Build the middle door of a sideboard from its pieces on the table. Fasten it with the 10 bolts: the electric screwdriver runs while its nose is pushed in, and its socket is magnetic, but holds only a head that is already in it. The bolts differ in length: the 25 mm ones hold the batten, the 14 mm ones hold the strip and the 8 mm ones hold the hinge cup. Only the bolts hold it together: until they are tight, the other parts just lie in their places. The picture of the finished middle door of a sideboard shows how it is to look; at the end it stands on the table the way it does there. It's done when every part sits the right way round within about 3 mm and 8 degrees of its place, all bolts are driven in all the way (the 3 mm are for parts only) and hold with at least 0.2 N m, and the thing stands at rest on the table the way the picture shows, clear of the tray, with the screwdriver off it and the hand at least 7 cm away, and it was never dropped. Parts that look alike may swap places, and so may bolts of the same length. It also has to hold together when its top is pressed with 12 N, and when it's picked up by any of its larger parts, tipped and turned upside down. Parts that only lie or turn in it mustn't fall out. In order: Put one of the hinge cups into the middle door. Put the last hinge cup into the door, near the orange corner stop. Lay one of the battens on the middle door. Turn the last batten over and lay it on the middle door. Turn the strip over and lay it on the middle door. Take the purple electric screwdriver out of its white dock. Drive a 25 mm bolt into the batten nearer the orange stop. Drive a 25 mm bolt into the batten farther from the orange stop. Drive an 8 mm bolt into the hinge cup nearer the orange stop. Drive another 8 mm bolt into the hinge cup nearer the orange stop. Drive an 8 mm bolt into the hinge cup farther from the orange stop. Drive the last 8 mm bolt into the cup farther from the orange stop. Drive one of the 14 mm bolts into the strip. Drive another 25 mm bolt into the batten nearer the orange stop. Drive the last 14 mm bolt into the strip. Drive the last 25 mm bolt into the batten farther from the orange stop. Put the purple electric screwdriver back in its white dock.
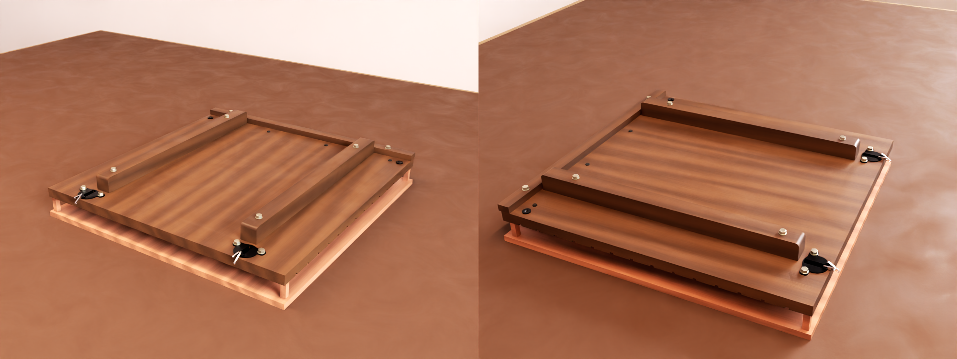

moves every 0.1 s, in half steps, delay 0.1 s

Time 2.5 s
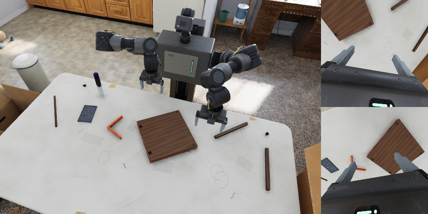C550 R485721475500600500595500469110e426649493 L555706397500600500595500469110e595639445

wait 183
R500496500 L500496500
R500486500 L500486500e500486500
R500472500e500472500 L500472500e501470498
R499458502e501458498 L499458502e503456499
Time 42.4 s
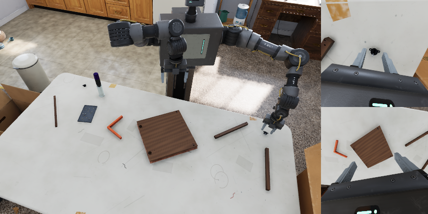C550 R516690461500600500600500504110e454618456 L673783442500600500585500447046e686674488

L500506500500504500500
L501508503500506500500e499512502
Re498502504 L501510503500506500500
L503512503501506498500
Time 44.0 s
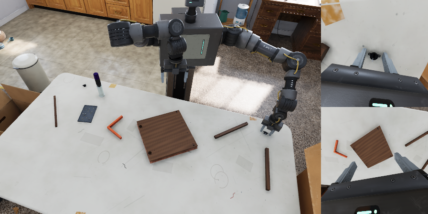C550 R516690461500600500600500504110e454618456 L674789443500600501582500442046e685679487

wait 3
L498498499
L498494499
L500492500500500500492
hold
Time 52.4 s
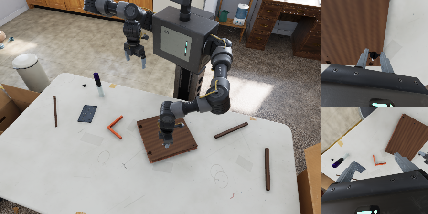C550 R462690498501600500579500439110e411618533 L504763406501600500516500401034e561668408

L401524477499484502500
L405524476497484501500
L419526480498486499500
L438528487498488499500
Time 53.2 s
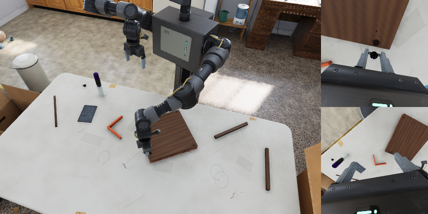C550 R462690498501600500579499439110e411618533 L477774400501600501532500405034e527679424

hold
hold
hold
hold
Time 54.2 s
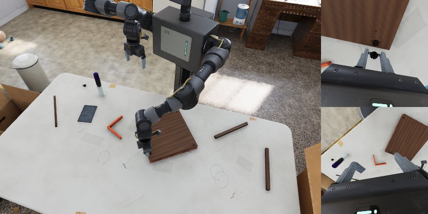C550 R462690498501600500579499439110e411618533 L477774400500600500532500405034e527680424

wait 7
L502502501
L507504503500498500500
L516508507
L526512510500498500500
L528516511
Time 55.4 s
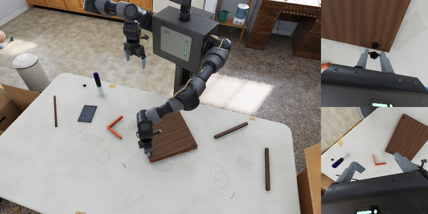C550 R462690498501600500579499439110e411618533 L479775401500600500533500405034e529680422

L524516509
L516512507
L507508503
L502506501
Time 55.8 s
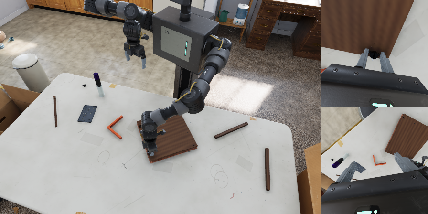C550 R462690498501600500579499439110e411618533 L484778403500600500533500406034e535682419

L500506500
hold
L502502501
L502502501500498500514
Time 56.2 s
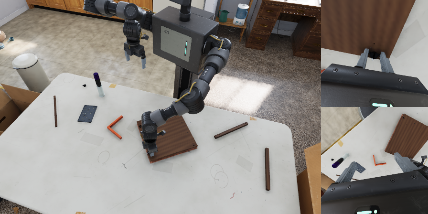C550 R462690498501600500579499439110e411618533 L484779403500600500533500406034e535682419

L502502501500498500509
hold
hold
hold
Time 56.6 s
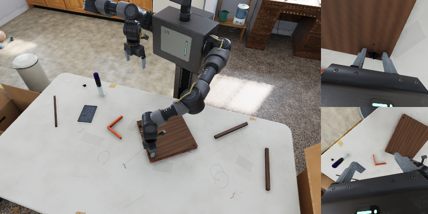C550 R462690498501600500579499439110e411618533 L484780403500600500534500406043e535683419

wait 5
L499498502
L497494501
L498488499
L498482499
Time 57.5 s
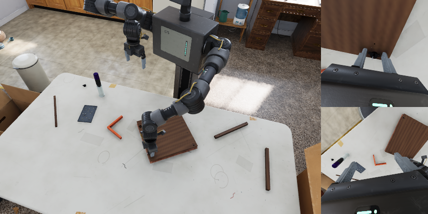C550 R462690498501600500579499439110e411618533 L483779403500600500534500406043e535682419

L498480499
L498482499
L500488500e498486499
hold
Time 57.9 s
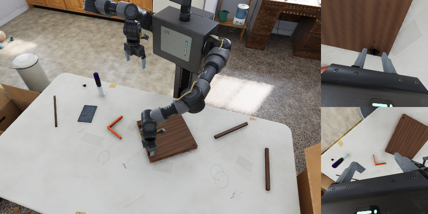C550 R462690498501600500579499439110e411618533 L483775403500600500534500406043e536680419

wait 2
L500500500
L500500500500500500460
L500500500500500500460
L500500500500500500460
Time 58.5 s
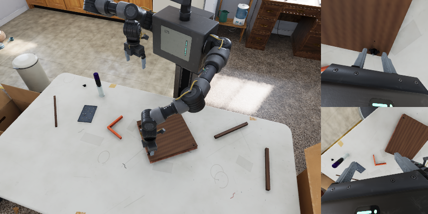C550 R462690498501600500579500439110e411618533 L483775403500600500534500406043e535679419

hold
L500500500500500500472
hold
hold
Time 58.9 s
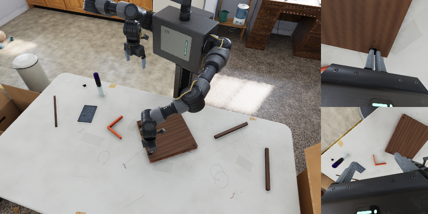C550 R462690498501600500579499439110e411618533 L483775403500600500534500406000e535679419

L502502501
L502506501
L500510500
L500512500
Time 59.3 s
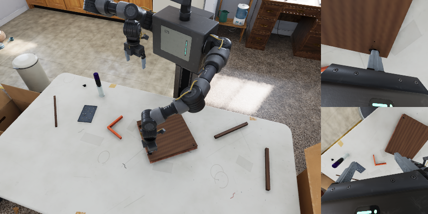C550 R462690498501600500579499439110e411618533 L483776403500600500534500406000e535679419

L500510500
L500508500
L500508500
L500510500
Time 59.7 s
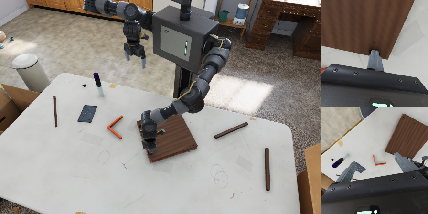C550 R462690498501600500579499439110e411618533 L483778403500600500534500406000e535681419

L500510500
L500510500
L500510500
L500508500
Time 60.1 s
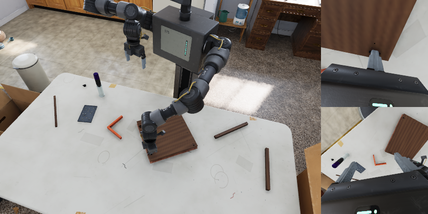C550 R462690498501600500579499439110e411618533 L483780403500600500534500406000e534682420

hold
hold
hold
hold
hold
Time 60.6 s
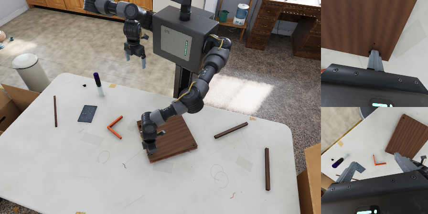C550 R462690498501600500579499439110e411618532 L483780403500600500534500406000e534683420

hold
L500504500
L499498502
L499490502
L496480498500500500536
L493472497
L488468497
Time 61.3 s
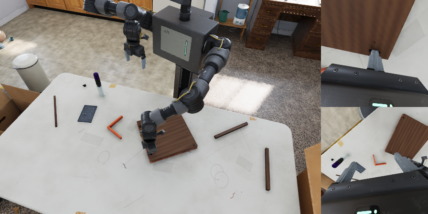C550 R462690498501600500579500439110e411618533 L483777403500600500534500406001e534681420

L486468496
L485470495
L486478496
L492486498
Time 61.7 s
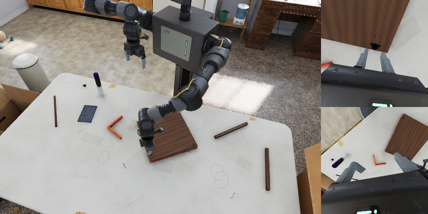C550 R462690498501600500579499439110e411618533 L480771402500600500534500406036e532678420

L498494499
hold
hold
hold
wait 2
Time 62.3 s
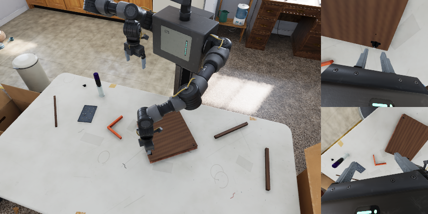C550 R462690498501600500579499439110e411618532 L479770401500600500534500406036e531677421

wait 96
R497500501500502500466
R486500502500510500500e498490519
R470500504500522500500e493478539
R448502509500540500500e489470559
R428504513500556500500e486464573
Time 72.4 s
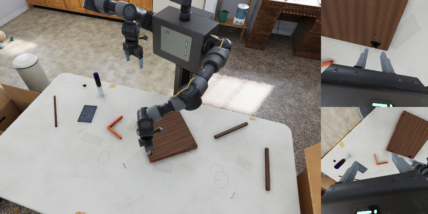C550 R459690498501600500574500433089e410616536 L479770401500600500534500406036e531677421

R411504516500568500500e489460583
R402504517500574500500e495460583
R400504516500576500500e489480572
R402504517500576500500
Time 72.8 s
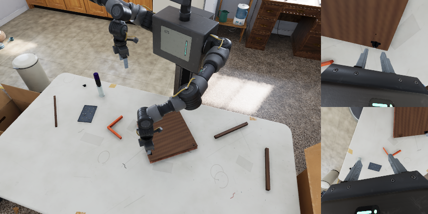C550 R441691501501600501536500407076e408608552 L479770401500600500534500406036e531677421

R403508519499576502500e479508550
R404516522501576503500e484508545
R404522527501576503500
R408528528500576500500
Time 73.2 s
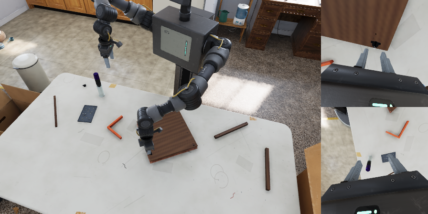C550 R421693505501600500481500402076e404609564 L479770401500600500534500406036e531677420

R407532530500578500500
R405538534501578503500e473536534
R409540535501578503500
R415542536501578503500
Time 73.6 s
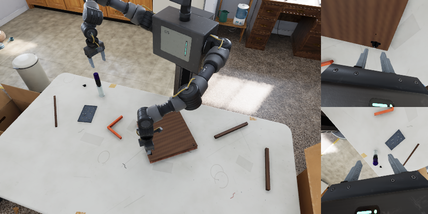C550 R401700511501600500432501427076e397617572 L479770401500600500534500406036e532677420

R418548539500580500500
R421558543500582500500
R426564545501582503500e479546532
R433564546501578503500
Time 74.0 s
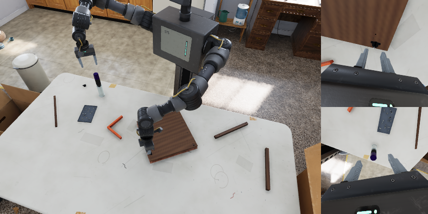C550 R384710519502600500403502477076e392627579 L479770401500600500534500406036e532677420

R434564547499578502500
R436564548499576502500
R441566548502576501500
R447568548502576501500
